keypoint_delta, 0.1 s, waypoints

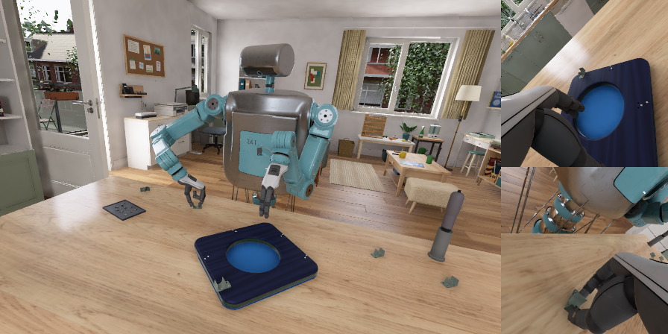R -200 477 938, 0 100 0, 99 0 14, 8, tips 15 31 124, 15 64 125, 7 45 63. L 83 364 742, 2 100 7, 31 -7 95, 96, tips 15 12 123, 21 -106 124, 4 -106 125. Base. Camera 497, 2 30 95, 100 -7 0

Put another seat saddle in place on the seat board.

R500500501509500499492500497t501507498i501493498m500500501 L500500501501500498500499498 B500501500
